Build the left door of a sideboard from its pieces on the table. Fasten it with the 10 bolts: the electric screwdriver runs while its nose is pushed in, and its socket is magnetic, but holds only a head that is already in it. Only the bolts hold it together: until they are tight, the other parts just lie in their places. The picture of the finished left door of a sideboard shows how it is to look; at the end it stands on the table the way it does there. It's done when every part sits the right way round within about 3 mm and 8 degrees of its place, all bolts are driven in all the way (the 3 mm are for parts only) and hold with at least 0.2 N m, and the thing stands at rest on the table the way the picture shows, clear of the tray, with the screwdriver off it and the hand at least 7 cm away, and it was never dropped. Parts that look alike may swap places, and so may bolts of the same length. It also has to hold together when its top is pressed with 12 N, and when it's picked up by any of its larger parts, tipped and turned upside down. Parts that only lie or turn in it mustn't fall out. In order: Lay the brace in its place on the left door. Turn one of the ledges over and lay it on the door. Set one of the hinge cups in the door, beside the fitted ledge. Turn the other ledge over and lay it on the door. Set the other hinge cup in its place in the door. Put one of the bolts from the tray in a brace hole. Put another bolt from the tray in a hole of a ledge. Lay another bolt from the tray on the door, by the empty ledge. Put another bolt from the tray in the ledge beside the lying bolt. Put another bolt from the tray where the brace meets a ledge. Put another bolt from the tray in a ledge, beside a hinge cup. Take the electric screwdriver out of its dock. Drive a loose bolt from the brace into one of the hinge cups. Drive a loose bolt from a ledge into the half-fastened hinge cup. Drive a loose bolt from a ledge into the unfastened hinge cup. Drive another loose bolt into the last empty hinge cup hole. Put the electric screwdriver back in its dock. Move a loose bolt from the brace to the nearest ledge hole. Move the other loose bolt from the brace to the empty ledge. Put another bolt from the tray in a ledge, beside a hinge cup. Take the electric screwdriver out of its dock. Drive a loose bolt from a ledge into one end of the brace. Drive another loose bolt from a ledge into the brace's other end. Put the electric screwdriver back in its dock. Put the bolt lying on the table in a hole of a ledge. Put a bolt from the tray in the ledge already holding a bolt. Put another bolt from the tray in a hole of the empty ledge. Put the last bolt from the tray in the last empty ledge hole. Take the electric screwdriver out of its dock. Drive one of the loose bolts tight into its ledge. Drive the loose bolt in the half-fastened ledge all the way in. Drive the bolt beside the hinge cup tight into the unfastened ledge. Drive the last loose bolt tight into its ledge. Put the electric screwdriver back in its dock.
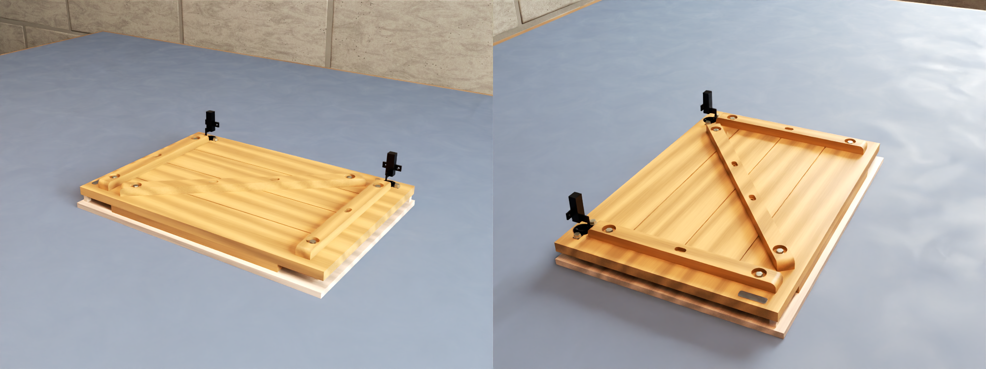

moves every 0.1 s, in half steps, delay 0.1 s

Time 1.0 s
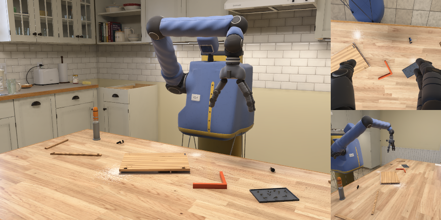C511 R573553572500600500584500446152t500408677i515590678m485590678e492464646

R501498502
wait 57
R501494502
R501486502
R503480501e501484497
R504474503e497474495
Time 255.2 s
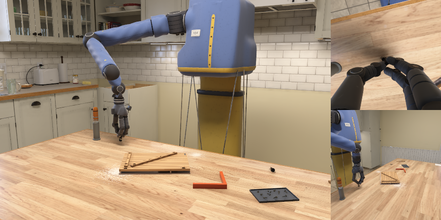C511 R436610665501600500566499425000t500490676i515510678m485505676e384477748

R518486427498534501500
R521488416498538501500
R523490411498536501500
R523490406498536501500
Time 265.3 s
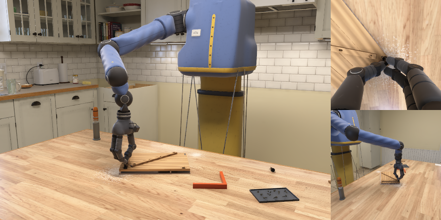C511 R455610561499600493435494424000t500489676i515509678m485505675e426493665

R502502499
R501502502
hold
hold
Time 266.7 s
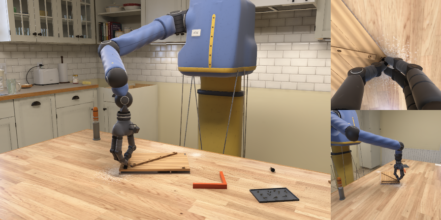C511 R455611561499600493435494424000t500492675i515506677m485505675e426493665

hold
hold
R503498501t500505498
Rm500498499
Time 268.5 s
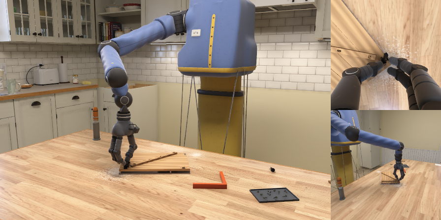C511 R455611561499600493435494424013t500480676i515517677m485516677e426493665

hold
Rm500501500
hold
hold
Rm500501500
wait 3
R502490504
R500474504
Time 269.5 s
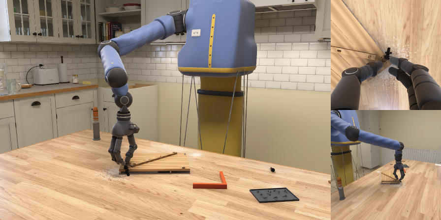C511 R455611561499600493435494424016t500480676i515518678m485518678e426493665

R496460506
R493458508
R495466507
R497482504
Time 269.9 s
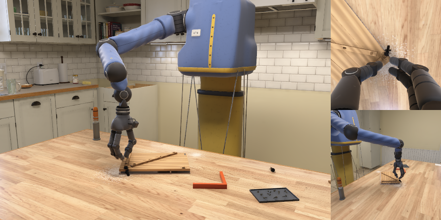C511 R454605562499600493435494424016t500480676i515518678m485518678e423490667

hold
R503498501501500502500
hold
hold
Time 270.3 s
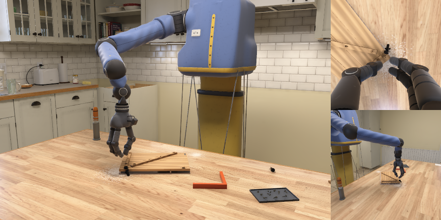C511 R453603563498600493435494424016t500480676i515518678m485518678e422489667

hold
hold
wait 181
Rt500497500i500503500m500503500
R505498497499490498500t500488500i500512500m500512500
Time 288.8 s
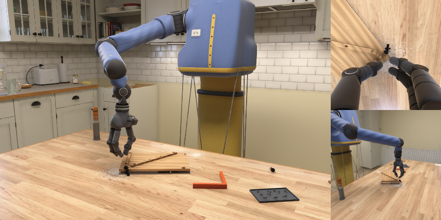C511 R453603563498600493435494424016t500480676i515518678m485518678e422489667

R510500493497478499500t500480500i500520500m500520500
R512500488496464500500t500475500i500525500m500525500
R516500483495450498500t500474500i500527500m500527500e503488492
R518500482495442498500t500476500i500524500m500524500
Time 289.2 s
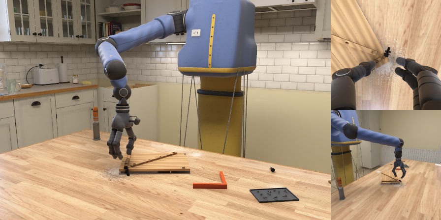C511 R455603560501600491453492412060t500458676i515540678m485540678e422489667

R518500482493440499500
R519498480490438498500t500492500
R519498480488438499500
R518500482489440501500e501486493
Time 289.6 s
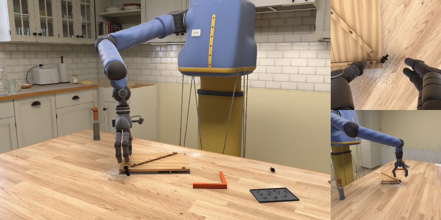C511 R459604556507599487498487401098t500438677i515559678m485559678e422486665

R517502485487440502500
R515500481487440502500
R515498481487444502500e506486490
R515500486489454501500
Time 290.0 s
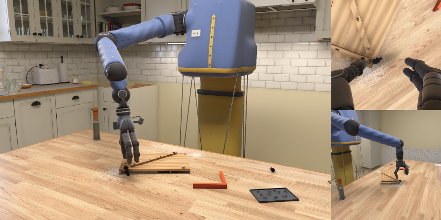C511 R462605551513598483542479412099t500438677i515560678m485560678e422482664

R511500490492468502500
R506500495494482501500
hold
hold
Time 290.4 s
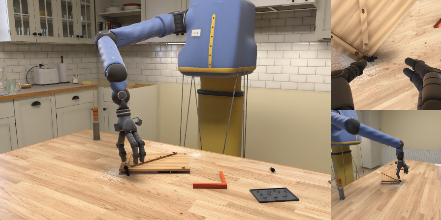C511 R464605549516597481560475424099t500438677i515560678m485560678e423480663

hold
hold
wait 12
R504502500
R504506500
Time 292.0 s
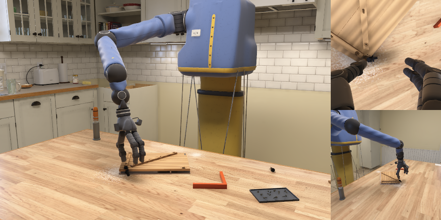C511 R464605549516597480560475424099t500438677i515560678m485560678e422480663

R504508500
R503506501
R504506503
R503508501
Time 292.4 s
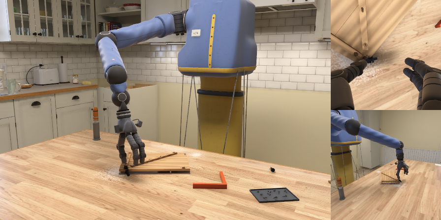C511 R464607549516597480560475424099t500438677i515560678m485560678e423482663

R503508501
R503508501
R503508501
R504506500
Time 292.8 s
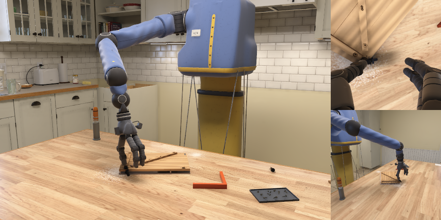C511 R464609549516597480560475424099t500438677i515560678m485560678e424483663

R505504497
R506502495
R508500494
R510498493
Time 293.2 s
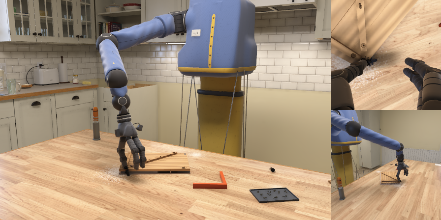C511 R464611548516597480560475424099t500438677i515560678m485560678e425484662

R510498493
R510500493
R501498502t500502500
hold
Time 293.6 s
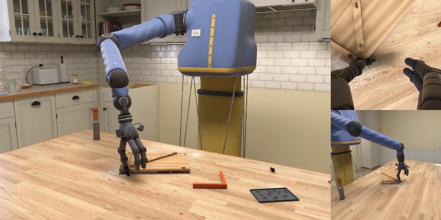C511 R466611547516597481560475424102t500435676i515560678m485560678e427484660

Rt500503501
Rt500503501
hold
hold
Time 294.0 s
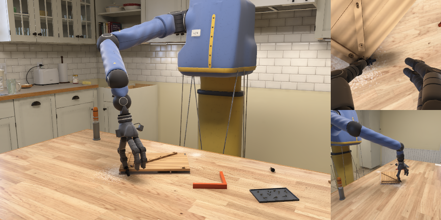C511 R465611547516597481560475424100t500437677i515560678m485560678e426484661

hold
Rt500502500
hold
hold
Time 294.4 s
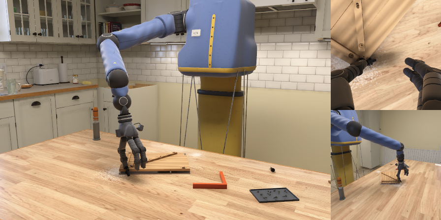C511 R465611547516597481560475424099t500438677i515560678m485560678e426484661

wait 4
Rt500501500
hold
hold
hold
Rt500501500
hold
hold
hold
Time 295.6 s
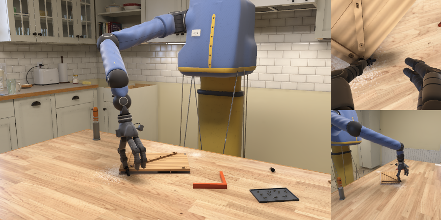C511 R465611547516597481560475424099t500438677i515560678m485560678e426484661

hold
Rt500501500
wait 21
Rt500502501
hold
hold
hold
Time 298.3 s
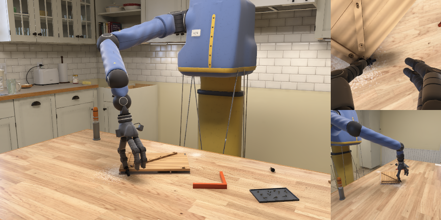C511 R465611547516597481560475424099t500438677i515560678m485560678e426484661

hold
Rt500502500
hold
hold
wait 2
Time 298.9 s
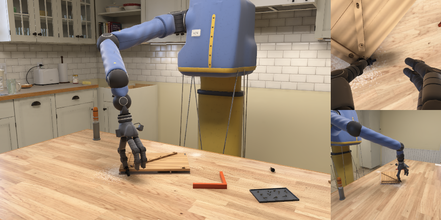C511 R465611547516597481560475424099t500438677i515560678m485560678e426484661

hold
Rt500501499
hold
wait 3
Rt500500501
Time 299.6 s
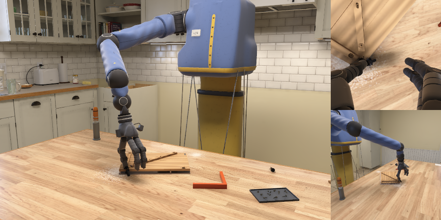C511 R465611547516597481560475424099t500438676i515560678m485560678e426484661

hold
hold
hold
hold
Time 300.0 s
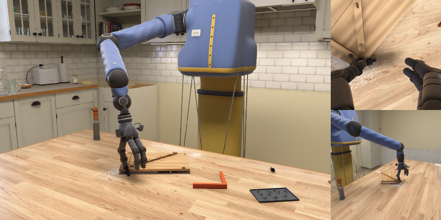C511 R465611547516597481560475424100t500437677i515560678m485560678e426484661

Rt500502500
hold
hold
hold
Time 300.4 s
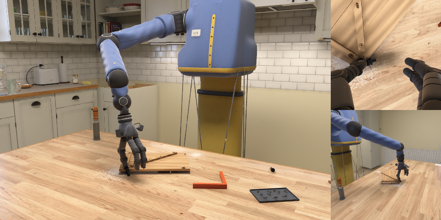C511 R465611547516597481560475424100t500438677i515560678m485560678e426484661

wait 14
Rt500502501
hold
hold
Rt500502500
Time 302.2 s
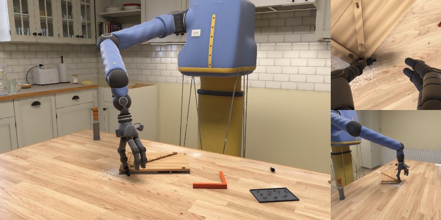C511 R465611547516597481560475424099t500438677i515560678m485560678e426484661

hold
hold
hold
hold
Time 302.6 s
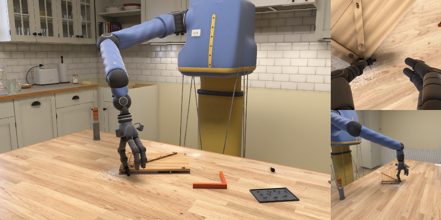C511 R465611547516597481560475424099t500438677i515560678m485560678e426484661

hold
Rt500501500
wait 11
R503500501
R502502504t500501499
R500502504
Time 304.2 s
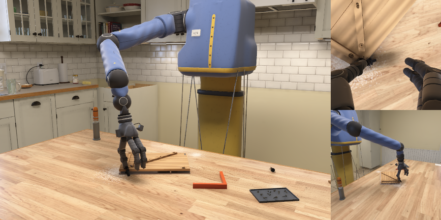C511 R465611548516597481560475424099t500438677i515560678m485560678e426484661

R498504505
R500506504
Rt500500501
hold
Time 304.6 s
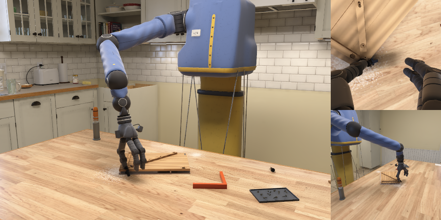C511 R464612548516597481560475424098t500439676i515560678m485560678e425485662

R503500501500500500500
hold
Rt500499500
hold
